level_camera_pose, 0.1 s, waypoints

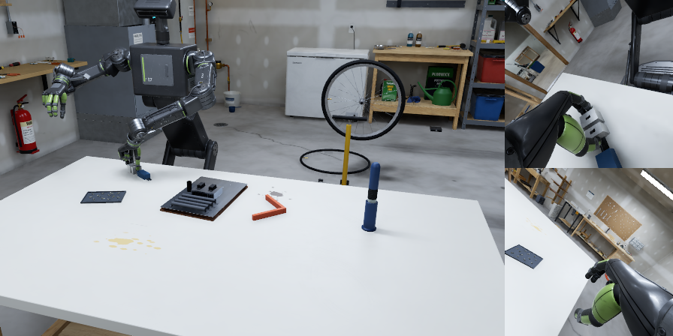R -798 455 1781, -1 94 -34, -3 -34 -94, 61, tips 16 9 124, 24 84 125, 7 85 125, -10 40 66, -22 39 59. L -512 689 1801, 0 100 0, 66 0 -75, 45, tips 15 -16 124, 24 -76 125, 6 -76 125, -10 -43 56, -21 -42 51. Base. Camera 1476, 0 36 93, 100 0 0
R300614695499594466497466406061t500500500i500500500m500500500r500500500l500500500 L372672700500600500566500425045t500500500i500500500m500500500r500500500l500500500 B500500500

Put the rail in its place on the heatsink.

R301614695499594466498466406061 L372664700500600501566500425031t502470493i499515497m499515496l501501500 B500499500
